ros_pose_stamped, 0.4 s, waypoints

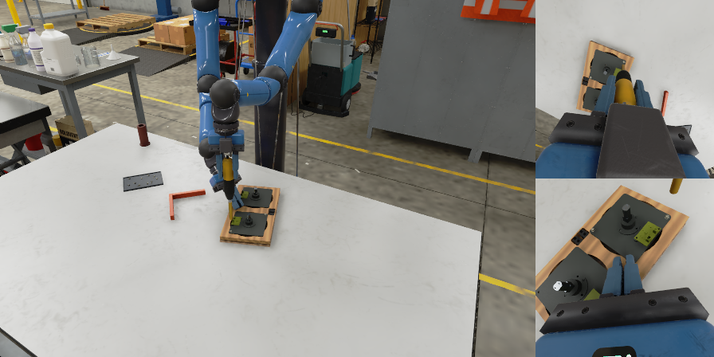R 630 170 41, 38 65 -66, 86 -51 0, 7. L 743 203 244, 16 6 -99, 40 -92 0, 31. Base. Camera 1494 615 791, -78 -30 -55, -37 93 1
right_pose: {position: {x: 0.6303, y: 0.1699, z: 0.0412}, orientation: {x: -0.791, y: -0.454, z: -0.356, w: 0.204}}
right_gripper: {position: 0.0075}
left_pose: {position: {x: 0.7434, y: 0.2027, z: 0.2444}, orientation: {x: -0.975, y: -0.205, z: -0.084, w: 0.016}}
left_gripper: {position: 0.0310}
base: {forward: 0.0000, left: 0.0000, turn_left: 0.000}

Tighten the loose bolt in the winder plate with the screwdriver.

right_pose: {position: {x: 0.6277, y: 0.1769, z: 0.0553}, orientation: {x: -0.790, y: -0.460, z: -0.351, w: 0.201}}
right_gripper: {position: 0.0087}
left_pose: {position: {x: 0.6820, y: 0.2431, z: 0.2612}, orientation: {x: -0.967, y: -0.239, z: -0.085, w: 0.018}}
left_gripper: {position: 0.0000}
base: {forward: 0.0000, left: -0.0001, turn_left: 0.000}
